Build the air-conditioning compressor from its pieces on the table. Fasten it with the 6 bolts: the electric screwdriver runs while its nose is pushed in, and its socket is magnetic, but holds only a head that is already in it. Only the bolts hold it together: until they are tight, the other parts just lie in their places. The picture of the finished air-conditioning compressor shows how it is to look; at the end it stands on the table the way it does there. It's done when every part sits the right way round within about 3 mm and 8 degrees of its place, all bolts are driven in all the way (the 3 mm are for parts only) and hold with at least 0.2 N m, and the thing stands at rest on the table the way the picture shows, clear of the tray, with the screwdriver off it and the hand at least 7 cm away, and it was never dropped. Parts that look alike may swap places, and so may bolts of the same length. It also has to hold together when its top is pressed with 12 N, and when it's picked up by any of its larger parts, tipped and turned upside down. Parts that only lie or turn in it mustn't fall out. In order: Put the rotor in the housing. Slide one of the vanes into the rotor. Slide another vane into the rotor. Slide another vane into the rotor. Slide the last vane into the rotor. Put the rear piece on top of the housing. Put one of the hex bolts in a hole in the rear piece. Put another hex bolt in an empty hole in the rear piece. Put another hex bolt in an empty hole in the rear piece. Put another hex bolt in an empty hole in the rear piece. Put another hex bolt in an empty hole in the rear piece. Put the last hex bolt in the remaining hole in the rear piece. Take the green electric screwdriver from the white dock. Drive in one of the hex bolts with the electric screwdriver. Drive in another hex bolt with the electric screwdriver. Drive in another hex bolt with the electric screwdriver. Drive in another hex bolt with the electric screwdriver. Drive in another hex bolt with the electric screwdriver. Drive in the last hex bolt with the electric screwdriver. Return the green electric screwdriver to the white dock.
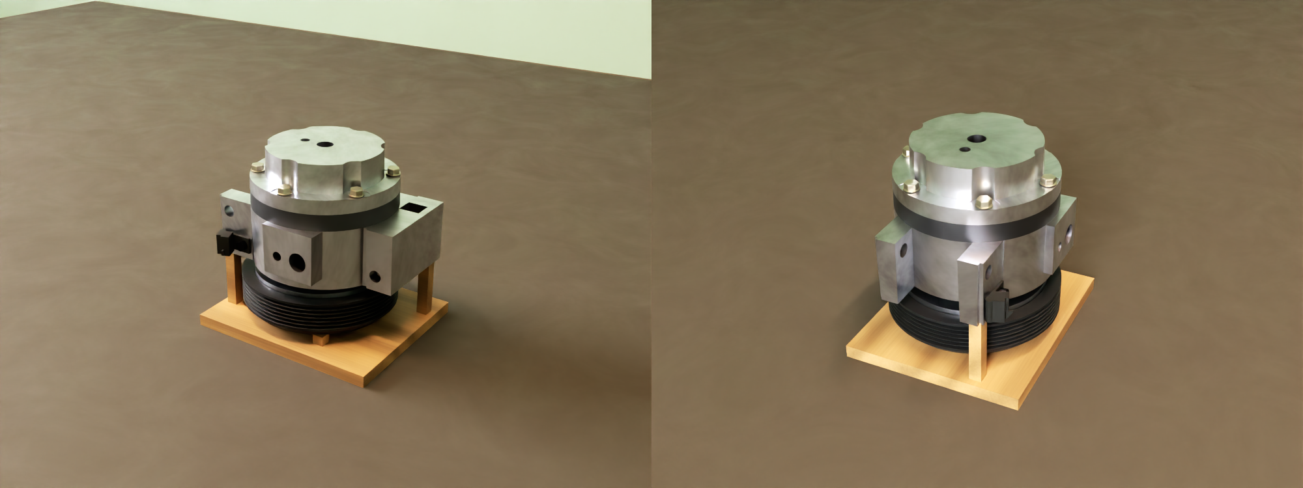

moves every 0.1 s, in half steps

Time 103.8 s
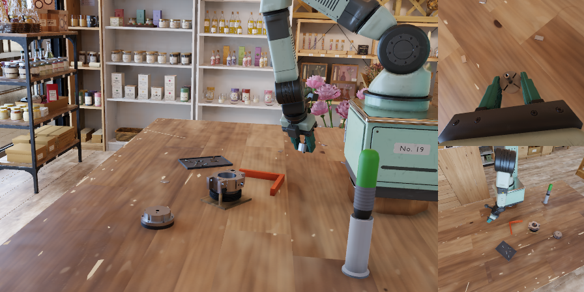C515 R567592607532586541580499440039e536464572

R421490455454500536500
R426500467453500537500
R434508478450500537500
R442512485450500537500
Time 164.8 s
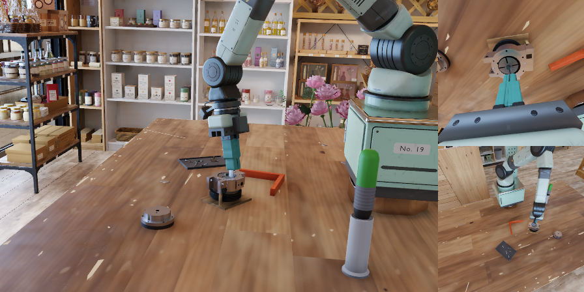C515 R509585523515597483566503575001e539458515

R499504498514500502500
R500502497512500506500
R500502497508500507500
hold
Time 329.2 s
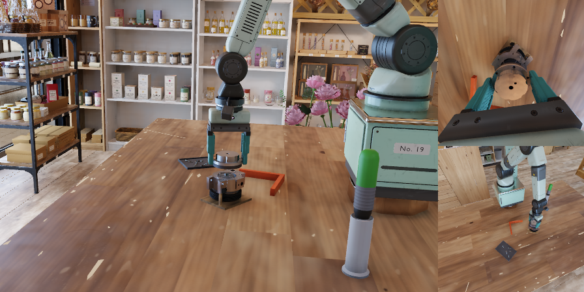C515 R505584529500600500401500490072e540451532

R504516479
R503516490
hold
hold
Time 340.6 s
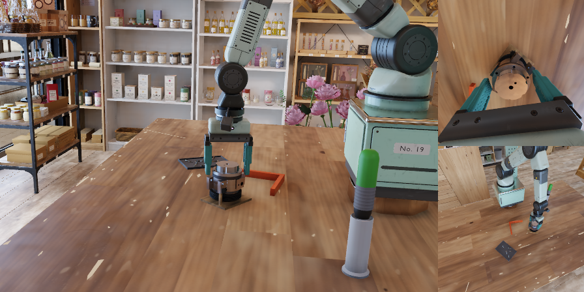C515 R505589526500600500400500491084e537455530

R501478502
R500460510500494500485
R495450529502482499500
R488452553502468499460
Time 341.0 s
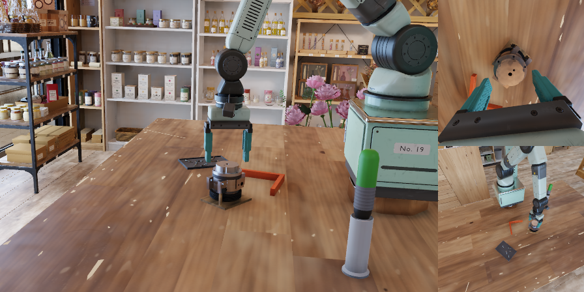C515 R504580531500600501402500482075e541450532

R482464578503452500500
R481476596504444502462
R482486606504440502500
R483494605505440503489
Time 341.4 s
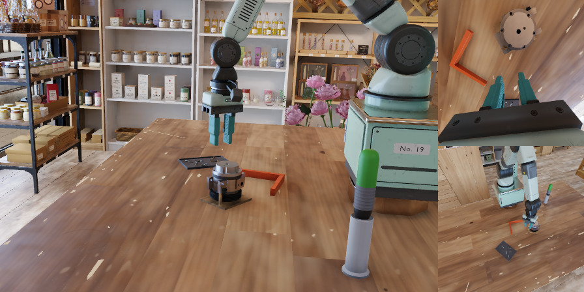C515 R500575551498600503417500444028e544447547

R484500606508440507500
R487506607509440508500
R487514610507440509500
R487526607509442511500
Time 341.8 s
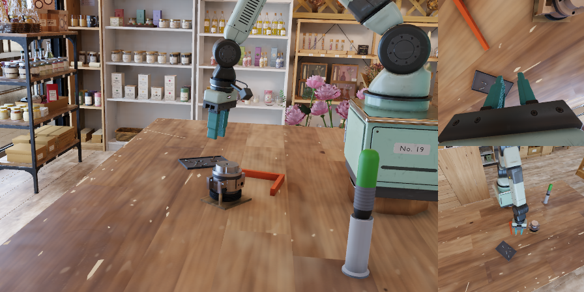C515 R497577574490599506449500414028e545448563

R492536606508442514500
R496548602505444516500
R500556597504450518500
R500560587504454518500
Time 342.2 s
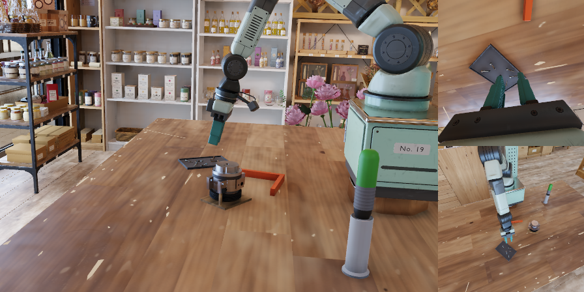C515 R497588595476597503487500401028e548457584

R499556570502460516500
R498548552501470512500
R499542528501484507500
R499530506500494503500
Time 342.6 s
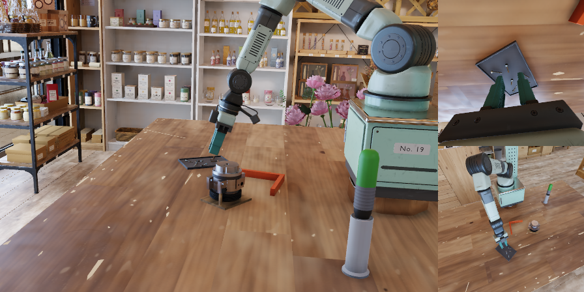C515 R496598604469595498505500400028e552469600

hold
hold
R500500500
hold
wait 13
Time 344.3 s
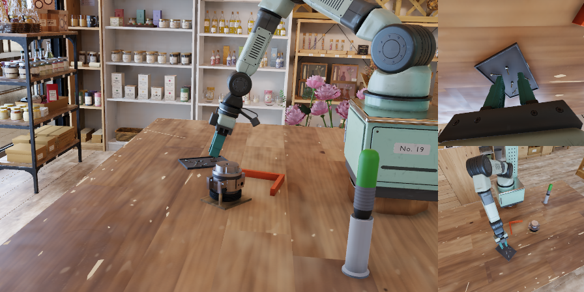C515 R496599604469595498506500400028e551471601

R500500500501500502503
R501502502501500507500
R501504502498500514494
R501504502499502521500
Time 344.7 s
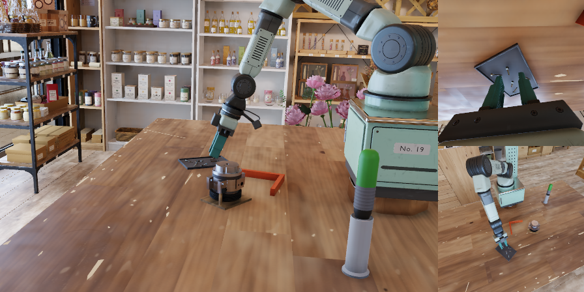C515 R496600604463593498505500400031e551471601

R501504502498502527494e492504496
R501504502498500532493
R501506502497500535500
R502504503499502534500
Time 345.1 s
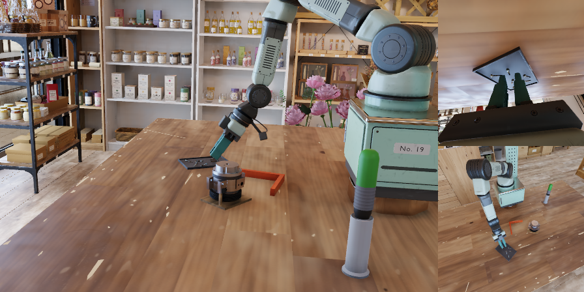C515 R497601605442581497504500400017e551473602

R502502503501502530495
R504506505499502521500
R502510503498502514500
R501512502501500507500
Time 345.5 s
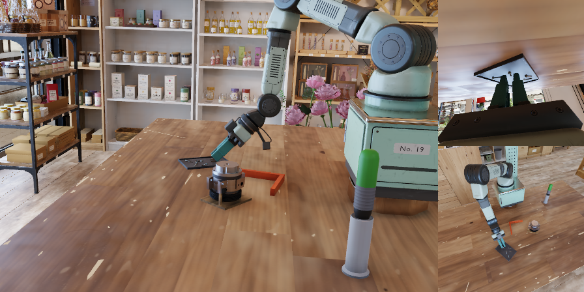C515 R497602605431572498503500400012e552479606

R500512500
R500510500
R499508498
hold
R499508498499500498496
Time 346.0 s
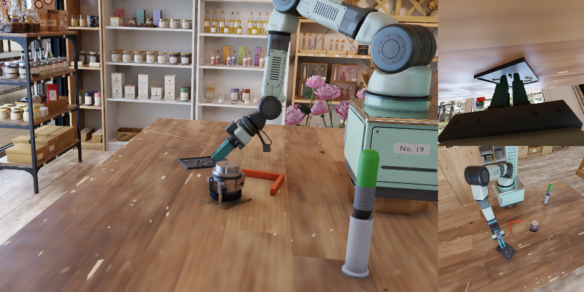C515 R497603605430572498503500400012e551480607

hold
R499508498500500500496
R500508497500500500497
hold
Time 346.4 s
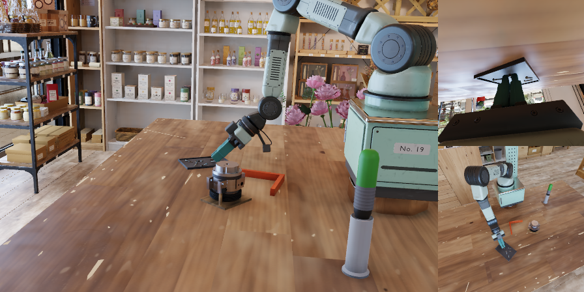C515 R497603605430571498503500400006e552480607

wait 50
R500502497
R500488497
R504470492501502494500
R511456479500506487500
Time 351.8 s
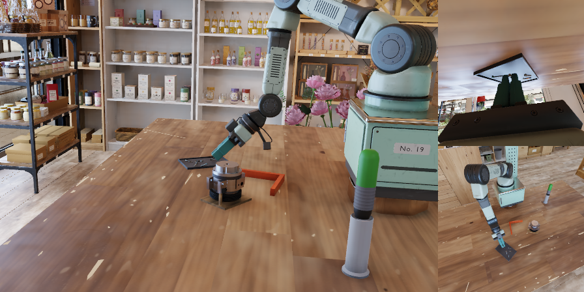C515 R498600605431573498503500400006e552477605

R522450457500512477500
R532448434498518466500
R538452416497522457500
R541460409494526454500
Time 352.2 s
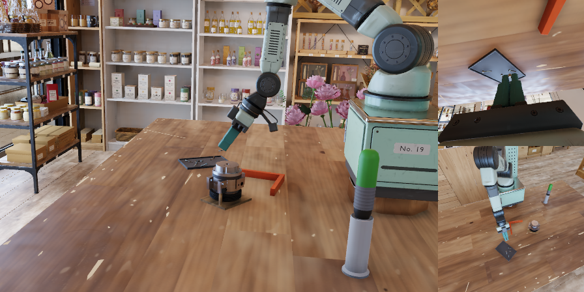C515 R504590592449586505491500400006e548459587

R537464408492528451500
R525468412490526449500
R516472411488528449500
R513484416484528451500
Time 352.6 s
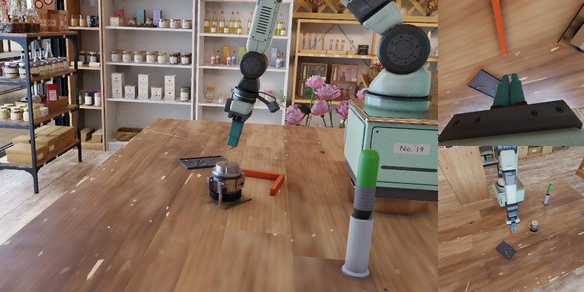C515 R510583574484599505471500404006e546448563

R507488415482528451500
R499492422480528452500
R490490419477528452500
R479488422477528455500
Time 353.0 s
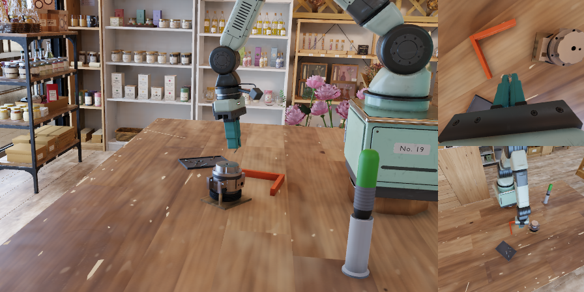C515 R510580556519598490452501412006e540452556

R468486421475526456500
R457486419473528455500
R455490426473526463500
R458500437475522469500
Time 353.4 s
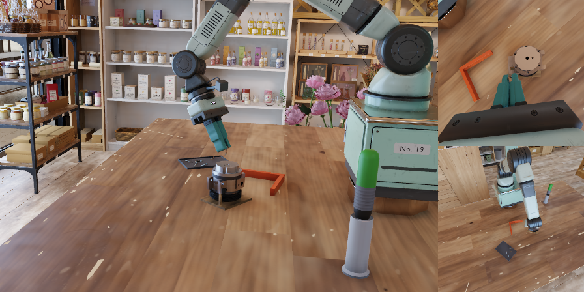C515 R503578541541586470438503422006e530466556

R467512455483516478500
R483524478491508489500
R494526492
hold
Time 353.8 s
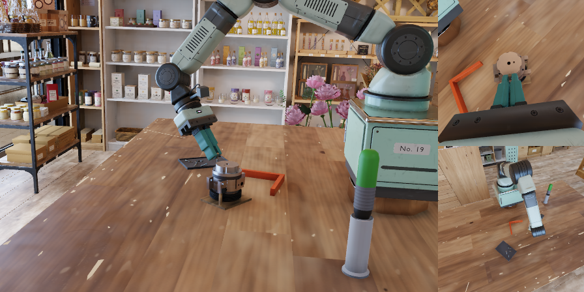C515 R498581533549576458431504428006e525477557

hold
hold
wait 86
R500502500500502500500
R501504502
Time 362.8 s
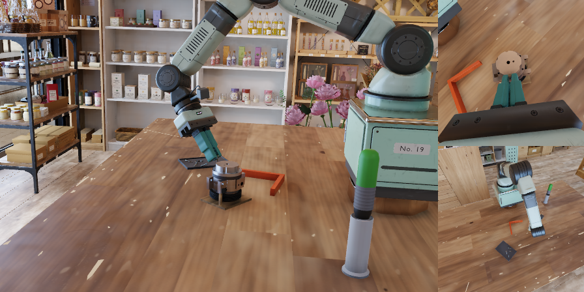C515 R498582533548577458431504428006e525477557

R502506503
R501506502
R500504500
hold
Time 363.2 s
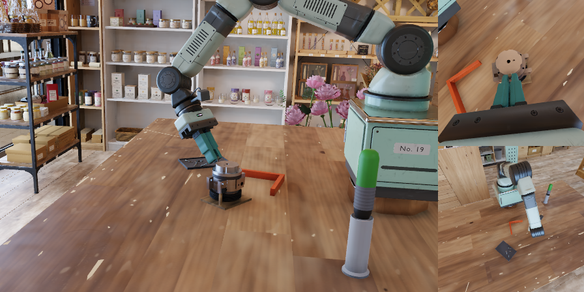C515 R498583534548577457430504428006e525478558

R500502500
R500504500
R502504499
R502502499
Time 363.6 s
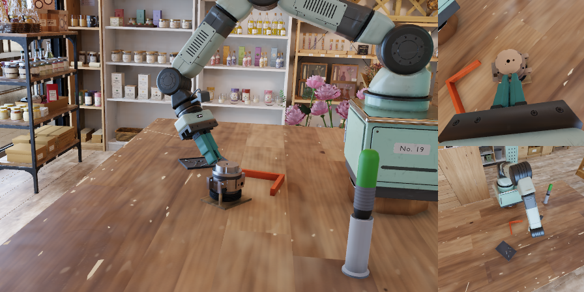C515 R498584533548577457430504428006e525478557

R502504499
R500506500
R500508500
R500508500
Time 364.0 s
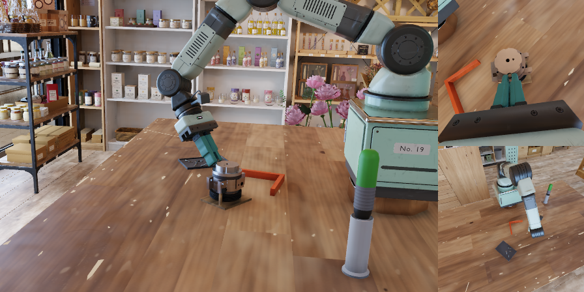C515 R498585533548577457430504428006e524479558

R500510500
R500512500
R500510500
hold
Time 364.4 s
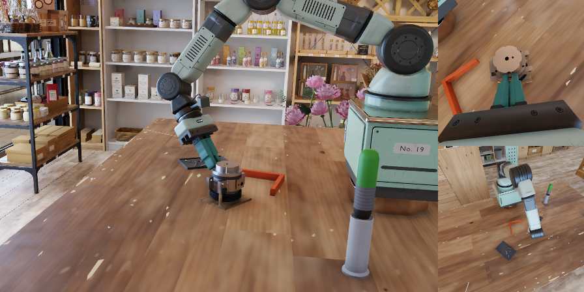C515 R498587533548576457430504428006e524481558

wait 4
R500500500500500500505
hold
hold
hold
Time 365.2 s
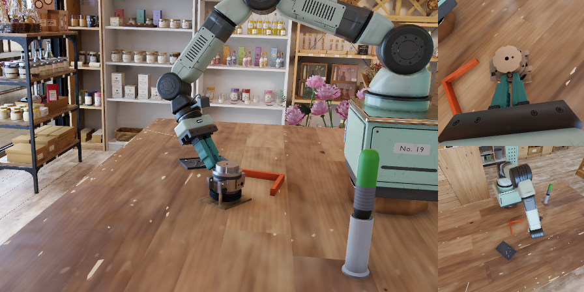C515 R498587533548576457430504428011e524481558

hold
hold
hold
hold
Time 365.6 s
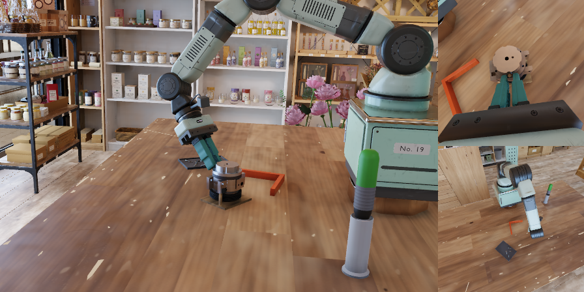C515 R498587533548576457430504428011e524481558

hold
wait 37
R498492501
R497476502
R505468516500496503506
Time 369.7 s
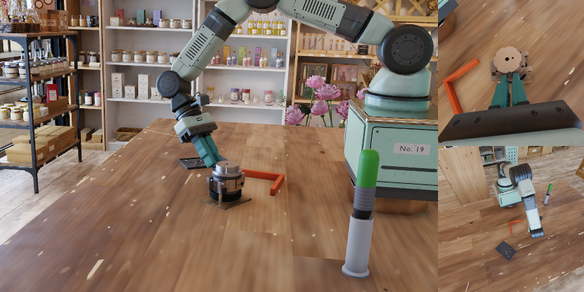C515 R498586534548577457430504428011e524479558

R522470541501490504500
R533482568503484508514
R541498590506478513500
R536510607512474521503
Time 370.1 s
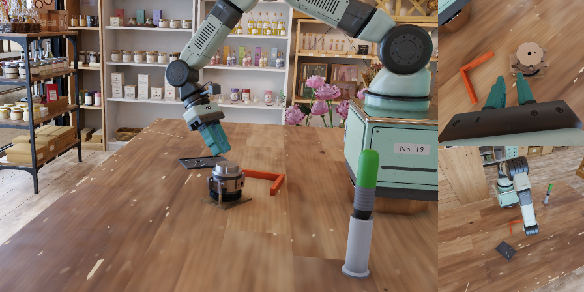C515 R504581547547580464439501421025e529471562

R518518613518472529500
R496520615521470537500
R478522611523472543500
R464522607524476547500
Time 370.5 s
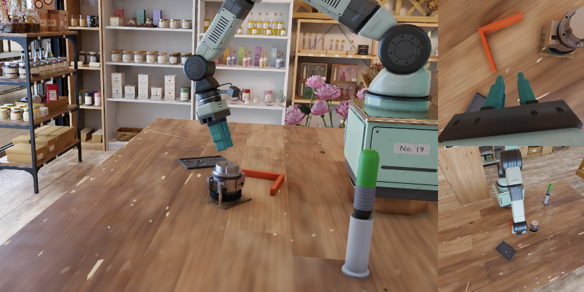C515 R504585571530594485456499410028e534464567

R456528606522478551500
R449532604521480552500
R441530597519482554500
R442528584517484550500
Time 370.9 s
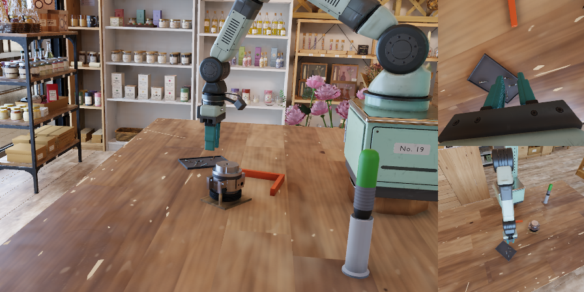C515 R493591592494600501470499404028e538464576

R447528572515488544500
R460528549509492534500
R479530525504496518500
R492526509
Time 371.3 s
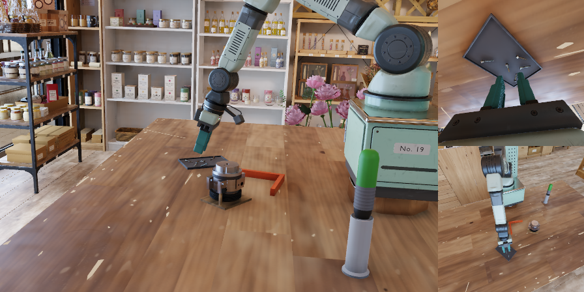C515 R485597604471595507477500403028e540470587

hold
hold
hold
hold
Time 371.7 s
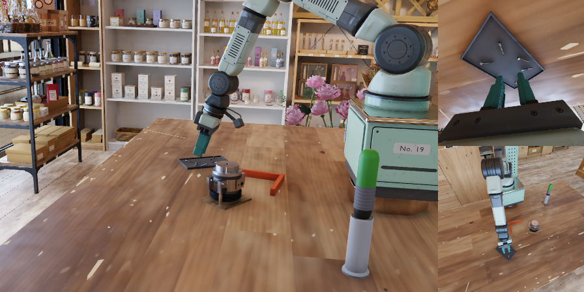C515 R485599604470595507477500403028e540471587

hold
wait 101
R504490499
R513482497
R533482494500498500500
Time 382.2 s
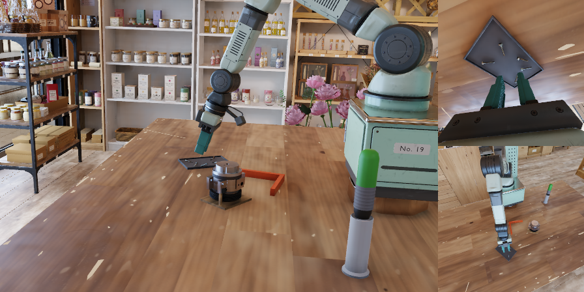C515 R487596603470595507477500403028e541469587

R551490490
R555500490500496500500
R549508492500496500500
R529518495
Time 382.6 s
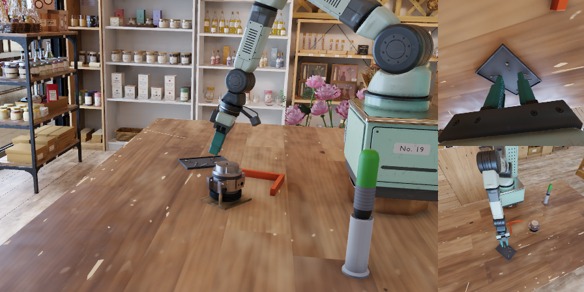C515 R498597602470595506479500402028e545465589

R510520500
R500514500
hold
hold
R500500500
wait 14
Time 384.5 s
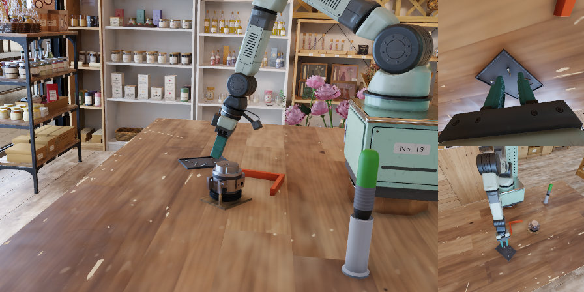C515 R498599602470595506480500402028e544467590

R500500500500500503503
R500500500501500507500
R501500502503500513494
R503502500506498521500
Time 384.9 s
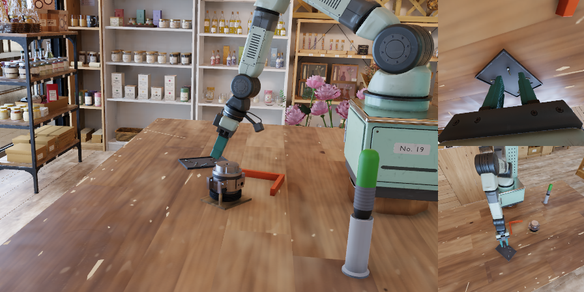C515 R498599602465593507480500402031e545467592

R504504502507500528500
R501504502506500533494e513520533
R501502502506500533494
R503502500506500531493
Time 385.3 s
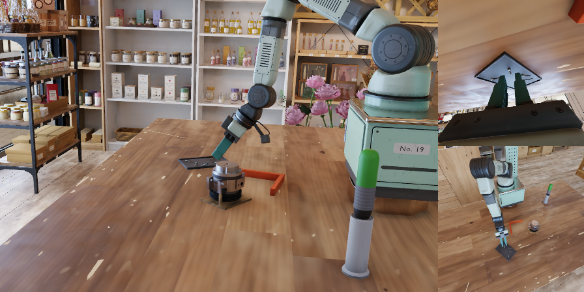C515 R499600602443581512480500402014e548471598

R502504499507498528494
R502508499505498522500
R502510499502500516500
R500512500
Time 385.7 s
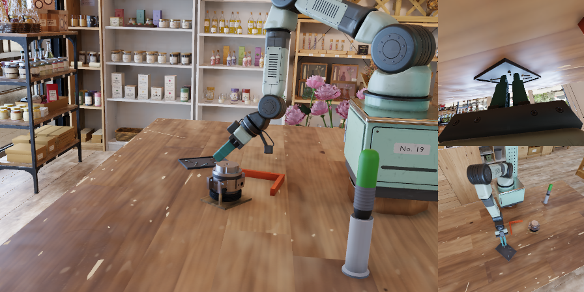C515 R499602602432572514480500402012e549478603

R500512500
R500510500
R500506500
hold
R500502500500500500496
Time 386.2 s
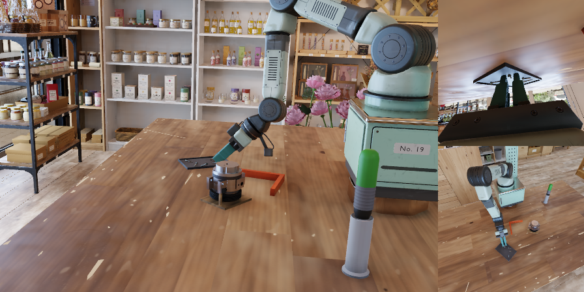C515 R499603602432572514480500402012e549480604

hold
R500502500500500500496
R499502498500500500497
hold
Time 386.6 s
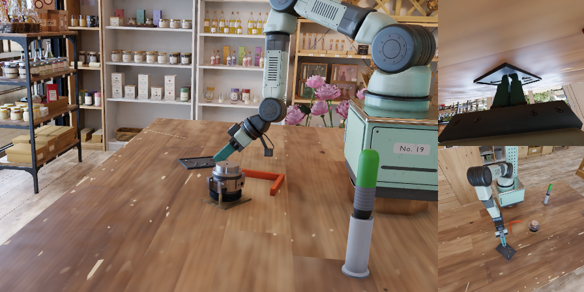C515 R499603602432572514480500402007e549480604

hold
hold
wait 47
R500496500
R500480500499500498500
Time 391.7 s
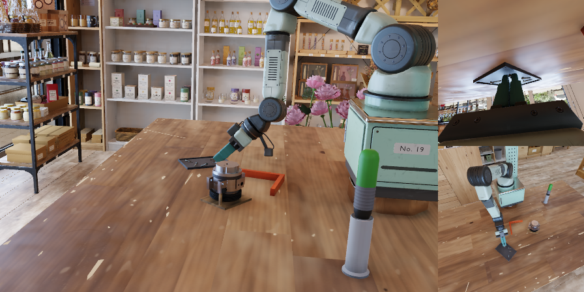C515 R499602602432572514480500402006e549480604

R502462496498502494500
R512452486496510482500
R522448473494518469500
R535454460488524459500
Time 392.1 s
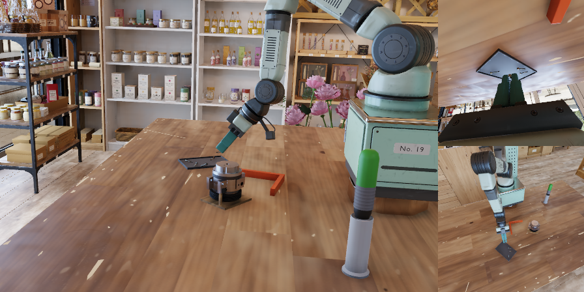C515 R502592598445582516472500404006e549466595

R541460452483528452500
R544462445480530452500
R543460441479530453500
R539460439476532453500
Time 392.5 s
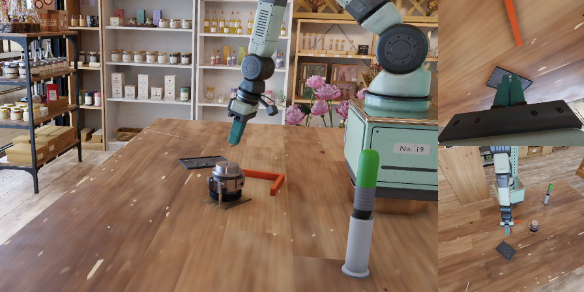C515 R512584586479597511452500412006e547450572

R531460440473534455500
R529460437471536459500
R528464435472540464500
R525470435472544468500
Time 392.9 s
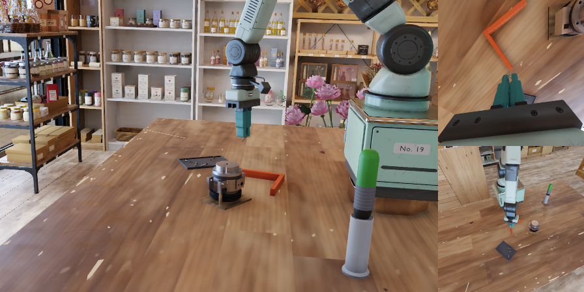C515 R517577575505600495433499426006e546446557

R519476434471546472500
R516480436470548478500
R512486435471550482500
R505490435472550487500
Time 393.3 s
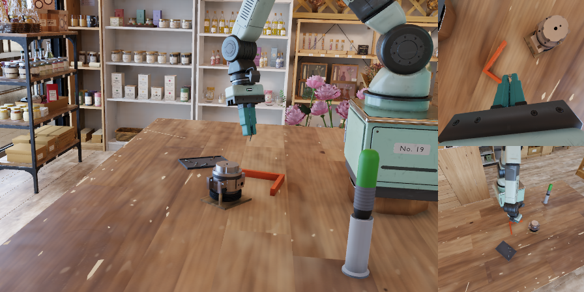C515 R521572559515594468409500458006e546446557

R494496434471552489500
R479500435471554492500
R465506433472554497500
R456512438474554500500
